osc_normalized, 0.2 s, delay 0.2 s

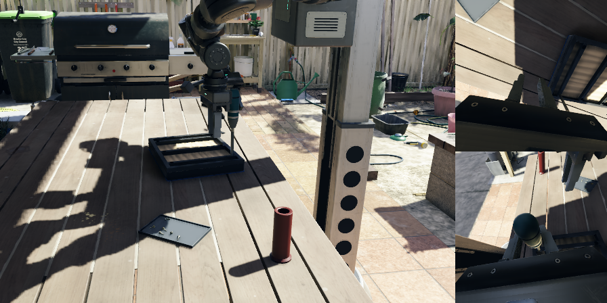R 296 106 207, -24 73 -64, 95 32 0, 36. L 368 281 181, 0 0 -100, 25 -97 0, 28. Base. Camera 453 1439 543, -10 -93 -34, -99 10 2

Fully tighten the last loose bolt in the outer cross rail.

[0.000, 0.000, 0.000, 0.000, 0.000, 0.000, 0.99, 0.000, 0.000, 0.000, 0.000, 0.000, 0.000, 0.48, 0.000, 0.000, 0.000]
